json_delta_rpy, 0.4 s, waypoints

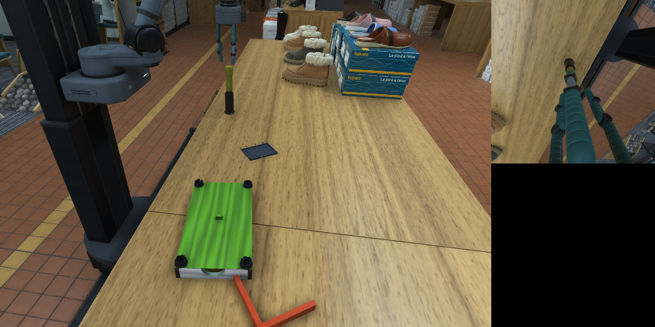R 450 299 250, 0 -1 -100, -40 -92 1, 52. Base. Camera 695 -981 610, -11 82 -57, 99 14 2

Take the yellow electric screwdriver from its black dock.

{"arm": {"position": {"x": -1.1, "y": 3.9, "z": 0.0}, "rotation": {"roll": 0.4, "pitch": 0.2, "yaw": 1.0}}}
